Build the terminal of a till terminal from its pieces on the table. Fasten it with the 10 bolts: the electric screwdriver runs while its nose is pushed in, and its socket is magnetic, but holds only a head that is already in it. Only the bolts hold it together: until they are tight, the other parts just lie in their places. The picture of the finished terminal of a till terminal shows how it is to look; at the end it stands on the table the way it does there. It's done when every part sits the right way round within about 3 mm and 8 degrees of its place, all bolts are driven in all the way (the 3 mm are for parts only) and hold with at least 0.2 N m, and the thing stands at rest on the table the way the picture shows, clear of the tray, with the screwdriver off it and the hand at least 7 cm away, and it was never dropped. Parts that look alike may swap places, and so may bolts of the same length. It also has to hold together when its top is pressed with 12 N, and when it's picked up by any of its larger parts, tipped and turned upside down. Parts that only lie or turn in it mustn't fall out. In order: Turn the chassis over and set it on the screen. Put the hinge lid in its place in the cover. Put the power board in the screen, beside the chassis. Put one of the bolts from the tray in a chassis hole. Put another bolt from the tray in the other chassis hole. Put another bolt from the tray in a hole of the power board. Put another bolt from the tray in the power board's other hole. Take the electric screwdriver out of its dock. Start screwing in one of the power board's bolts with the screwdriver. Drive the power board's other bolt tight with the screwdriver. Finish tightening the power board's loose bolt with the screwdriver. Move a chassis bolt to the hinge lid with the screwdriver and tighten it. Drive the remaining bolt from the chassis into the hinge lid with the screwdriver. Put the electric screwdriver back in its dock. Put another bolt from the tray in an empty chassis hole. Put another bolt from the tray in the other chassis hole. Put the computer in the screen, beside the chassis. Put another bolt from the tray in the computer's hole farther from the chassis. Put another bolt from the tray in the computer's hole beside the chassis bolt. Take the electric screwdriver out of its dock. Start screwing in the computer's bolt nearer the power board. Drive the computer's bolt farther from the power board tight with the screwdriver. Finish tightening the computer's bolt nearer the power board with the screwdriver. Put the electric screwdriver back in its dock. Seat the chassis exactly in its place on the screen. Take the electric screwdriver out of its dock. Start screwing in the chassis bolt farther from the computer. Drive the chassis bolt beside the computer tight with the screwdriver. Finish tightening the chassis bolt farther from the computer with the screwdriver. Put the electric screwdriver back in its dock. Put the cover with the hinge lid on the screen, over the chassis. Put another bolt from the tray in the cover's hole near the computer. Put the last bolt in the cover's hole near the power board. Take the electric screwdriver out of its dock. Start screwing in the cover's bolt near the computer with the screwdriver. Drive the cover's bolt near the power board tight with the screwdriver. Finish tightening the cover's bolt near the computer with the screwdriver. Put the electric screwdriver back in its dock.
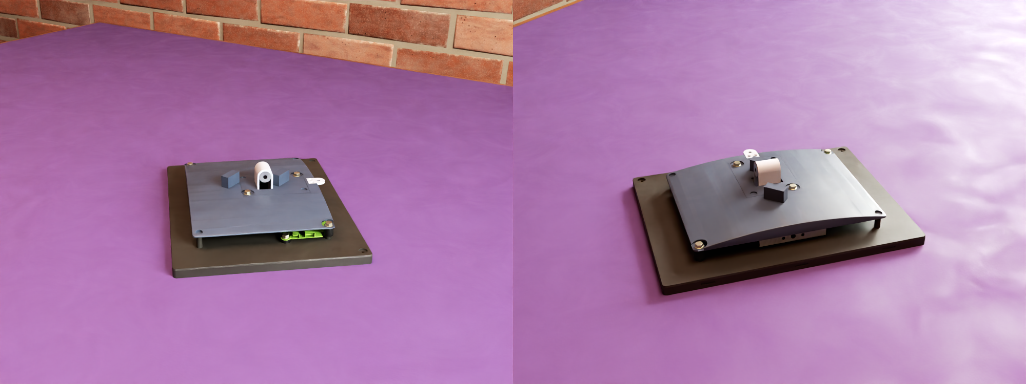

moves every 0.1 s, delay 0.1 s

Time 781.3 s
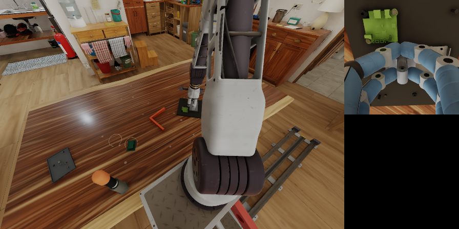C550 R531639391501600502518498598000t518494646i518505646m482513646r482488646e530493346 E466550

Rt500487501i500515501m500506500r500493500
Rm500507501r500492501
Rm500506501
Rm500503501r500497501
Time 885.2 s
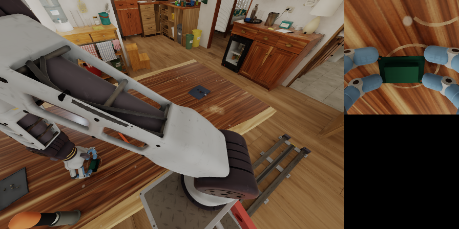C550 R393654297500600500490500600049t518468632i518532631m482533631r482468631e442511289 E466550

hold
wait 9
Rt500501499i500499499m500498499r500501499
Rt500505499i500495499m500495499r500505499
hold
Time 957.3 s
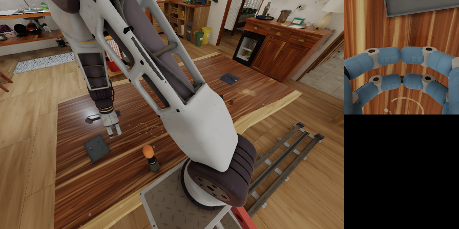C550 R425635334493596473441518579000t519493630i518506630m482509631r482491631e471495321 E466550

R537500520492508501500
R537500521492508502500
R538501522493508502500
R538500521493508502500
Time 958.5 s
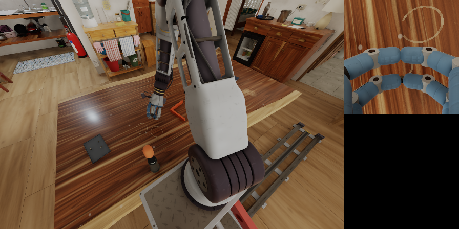C550 R472633360464580452465536587000t519493630i518506630m482509631r482491631e508499349 E466550

R539500520496508508500
R540501521496508508500
R539500520497508509500
R538499520498508509500
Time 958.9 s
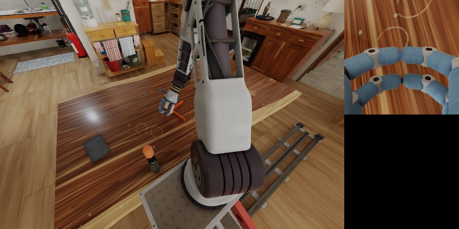C550 R488633368450573453472537588000t519493630i518506630m482509631r482491631e524503356 E466550

R538499519498508509500
R539500519498508510500
R541500520499508510500
R542499521500508510500
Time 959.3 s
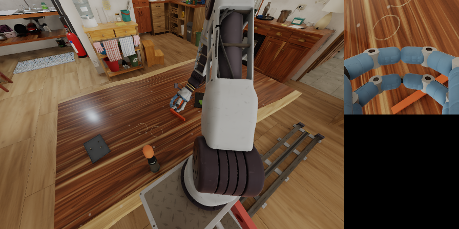C550 R503632376435563458477536590000t519493630i518506630m482509631r482491631e541510360 E466550

R542499520501509510500
R541500518502509510500
R541500518502509510500
R541500519503508510500
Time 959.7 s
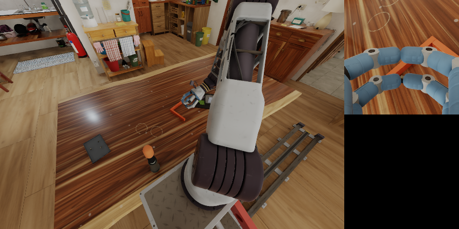C550 R521631385422553468484531594000t519493630i518506630m482509631r482491631e557517360 E466550

R540500518504508511500
R539499517504509511500
R539499515505509510500
R540499515506509509500
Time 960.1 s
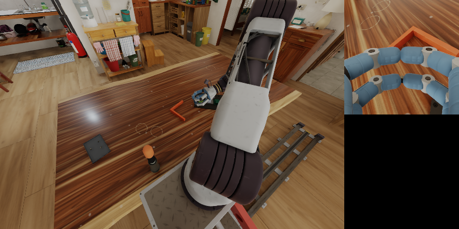C550 R535631392412543479490525596000t519493630i518506630m482509631r482491631e569524360 E466550

R540499515506510509500
R539498516506510510500
R539498517507509510500
R539500517508509509500
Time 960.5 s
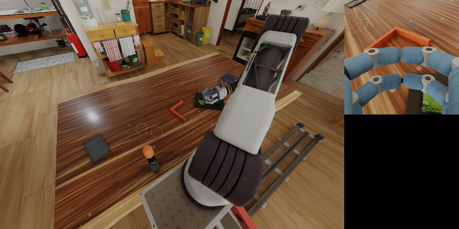C550 R554630400405530497501515599000t519493630i518506630m482509631r482491631e584535356 E466550

R538500516509510508500
R538500516508509507500
R538502516507508506500
R537506516506506505500
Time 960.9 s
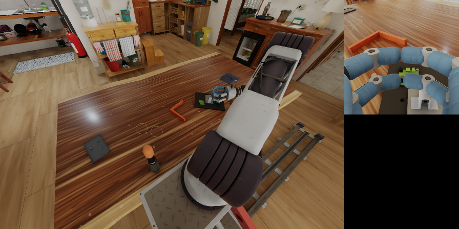C550 R570629407403519512513504599000t519493630i518506630m482509631r482491631e594546353 E466550

R535511516504504503500
R533516516
R524520512
R513522507500501500500
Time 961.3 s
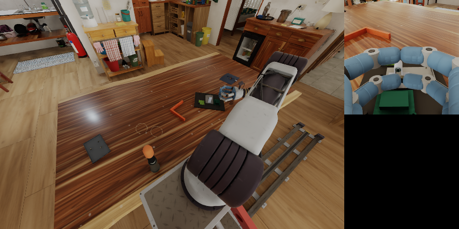C550 R584634414403515517517500599000t519493630i518506630m482509631r482491631e599562353 E466550

R505517503
R502511501
hold
R500502500
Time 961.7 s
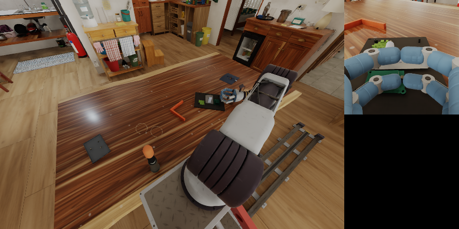C550 R586641415403515517518500598000t519493630i518506630m482509631r482491631e600568353 E466550

hold
hold
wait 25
R500500500501500499500
hold
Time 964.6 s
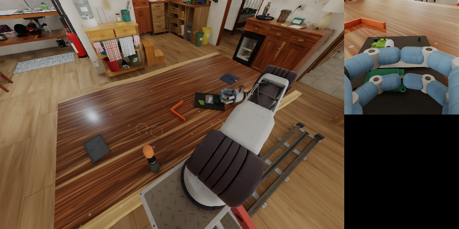C550 R586641415403515518518500598000t519493630i518506630m482509631r482491631e600568352 E466550

R500500499501500499500
R500501499500500499500
R500500500
hold
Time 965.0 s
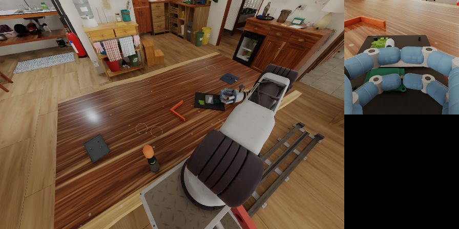C550 R587641415403516518518499598000t519493630i518506630m482509631r482491631e600567352 E466550

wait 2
R501501500
R501504501
R500506501
R499505500
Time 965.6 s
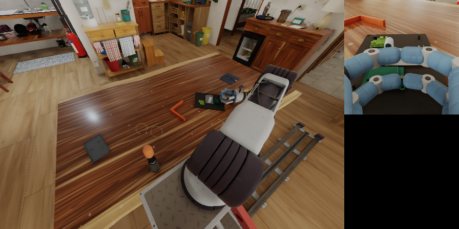C550 R587642415403516518518499598000t519493630i518506630m482509631r482491631e600569353 E466550

R500502499
hold
hold
hold
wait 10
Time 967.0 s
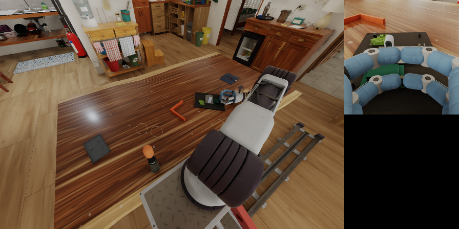C550 R587643415403516518518499598000t519493630i518506630m482509631r482491631e600569352 E466550

hold
hold
hold
R500500501501499501500
R500500501501499502500
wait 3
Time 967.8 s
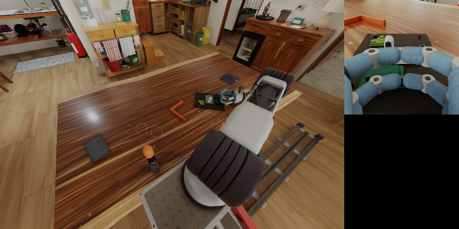C550 R587643415403515517517499599000t519493630i518506630m482509631r482491631e600571353 E466550

hold
hold
R501501499
R501502499
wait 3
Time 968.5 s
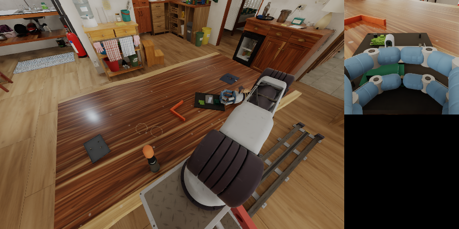C550 R587643415403515517517499599000t519493630i518506630m482509631r482491631e600571353 E466550

hold
hold
hold
hold
hold
R500501500
hold
R500501500
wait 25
R500501500
hold
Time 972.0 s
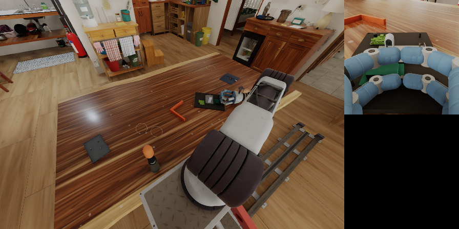C550 R587643415403515517517499599000t519493630i518506630m482509631r482491631e600572353 E466550

R500502500
hold
hold
hold
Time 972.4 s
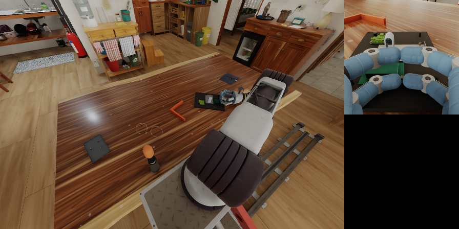C550 R587644415403515517517499599000t519493630i518506630m482509631r482491631e600572353 E466550

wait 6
R500501500
hold
R500501500
hold
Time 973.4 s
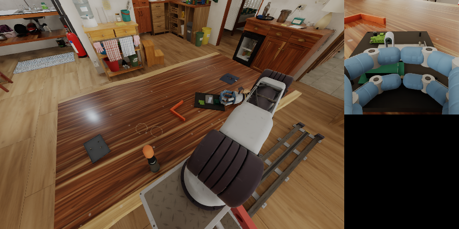C550 R587644415403515517517499599000t519493630i518506630m482509631r482491631e600572353 E466550

hold
hold
hold
hold
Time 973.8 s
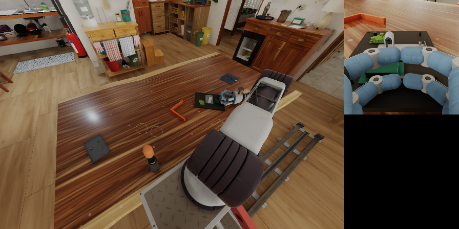C550 R587644415403515517517499599000t519493630i518506630m482509631r482491631e600573353 E466550

hold
hold
hold
hold
hold
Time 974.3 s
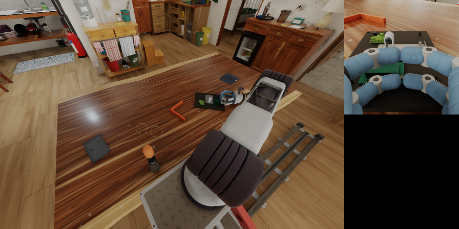C550 R587644415403515517517499599000t519493630i518506630m482509631r482491631e600573353 E466550

hold
hold
hold
hold
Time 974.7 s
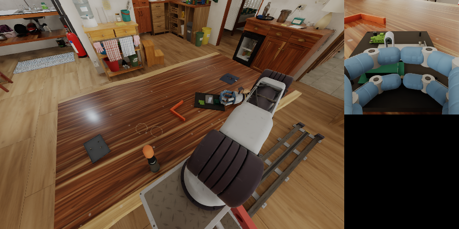C550 R587644415403515517517499599000t519493630i518506630m482509631r482491631e600573353 E466550

hold
R500501500
hold
hold
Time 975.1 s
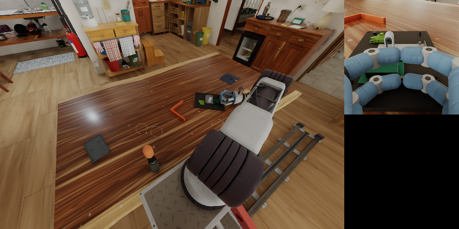C550 R587645415403515517517499599000t519493630i518506630m482509631r482491631e600573353 E466550

hold
hold
hold
hold
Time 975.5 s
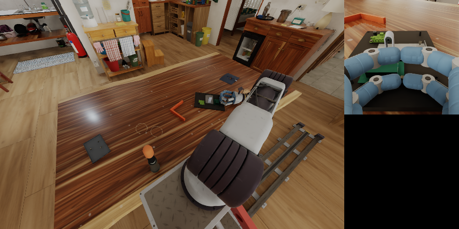C550 R587645415403515517517499599000t519493630i518506630m482509631r482491631e600573353 E466550

hold
hold
hold
hold
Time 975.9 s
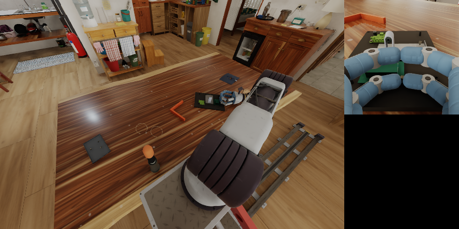C550 R587645415403515517517499599000t519493630i518506630m482509631r482491631e600573353 E466550

hold
hold
hold
hold
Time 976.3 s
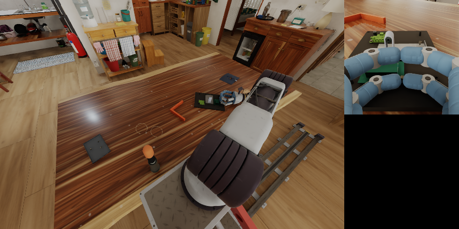C550 R587645415403515517517499599000t519493630i518506630m482509631r482491631e600573353 E466550

hold
hold
hold
hold
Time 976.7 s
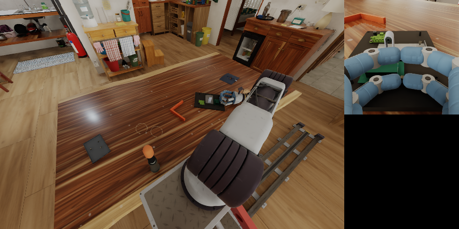C550 R587645415403515517517499599000t519493630i518506630m482509631r482491631e600573353 E466550

R500501500
hold
hold
hold
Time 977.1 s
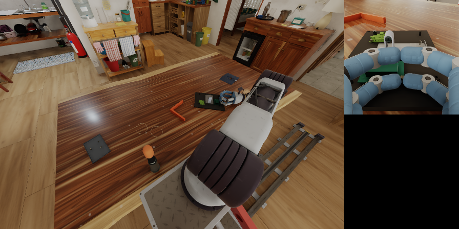C550 R587645415403515517517499599000t519493630i518506630m482509631r482491631e600573353 E466550

hold
hold
hold
hold
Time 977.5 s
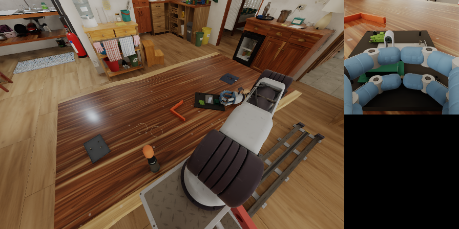C550 R587645415403515517517499599000t519493630i518506630m482509631r482491631e600573353 E466550

hold
hold
hold
Ri500499499m500497498r500503498
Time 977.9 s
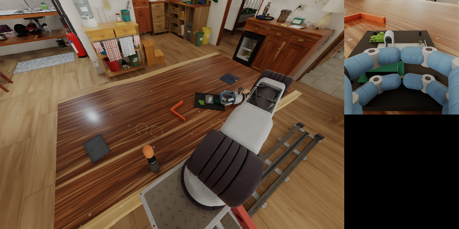C550 R587645415403515517517499599000t519493630i518506630m482509631r482491631e600573353 E466550

Rt500499500i500501500m500499499r500501499
Rt500498501i500503501m500501500r500499500
Rt500498501i500503501
Rt500497500i500504500m500503500r500497500
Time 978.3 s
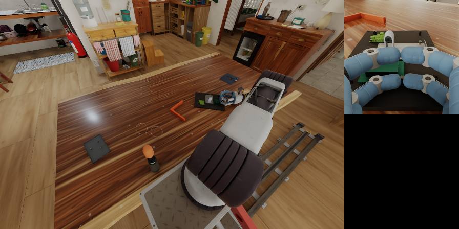C550 R587645415403515517517499599002t519491630i518508631m482509631r482491631e600573353 E466550

Rt500498500i500503500m500502500
hold
hold
hold
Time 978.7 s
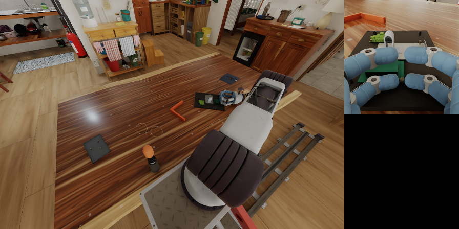C550 R587645415403515517517499599006t519489630i518511631m482511631r482488630e600573353 E466550

hold
hold
hold
hold
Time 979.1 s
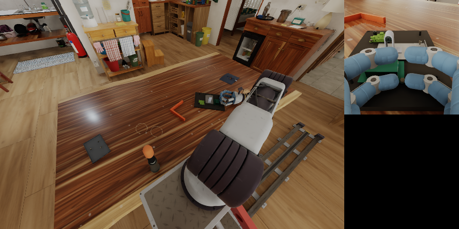C550 R587645415403515517517499599006t519489630i518511631m482511631r482488630e600573353 E466550

hold
R500498500r500501500
R500496500
R500493500
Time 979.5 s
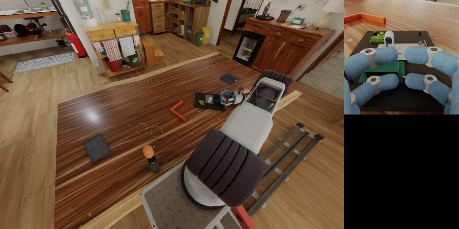C550 R587644415403515517517499599007t519489630i518511631m482511631r482489630e600572353 E466550

R500491500
R501490500
R500491500e501494496
R500493500
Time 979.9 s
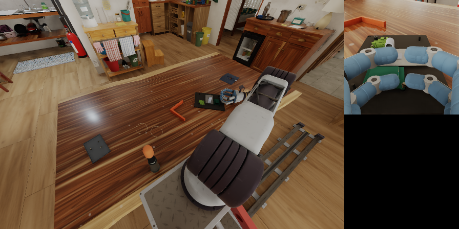C550 R587642415403515517517499599007t519489630i518511631m482511631r482489630e600570352 E466550

R500496500
hold
hold
hold
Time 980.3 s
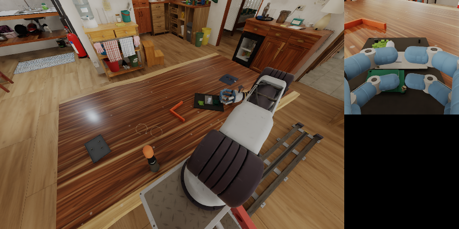C550 R586642416403515517517499599007t519489630i518511631m482511631r482489630e600570353 E466550

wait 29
R500499500
R499493500
R497486499t500499500r500499500
R488478496500499499500
R476475491499498499500
